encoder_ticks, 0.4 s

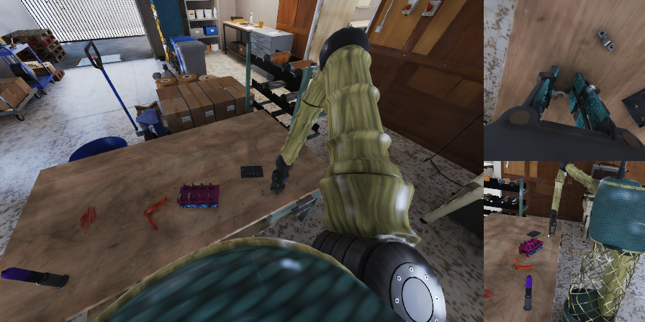R joints 120 34 -9 117 76 8 -31, 511 -474 780, 0 0 -100, 98 18 0, 30. Torso joints 761. Base. Head -27 47. Camera 121 -37 1610, 61 -31 -73, -45 -89 0
3409,2439,1947,3374,2917,2144,1692,30,761,0,0,2048,1741,2582

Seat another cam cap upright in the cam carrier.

3410,2403,1927,3377,2961,2104,1677,27,761,0,0,2048,1741,2582
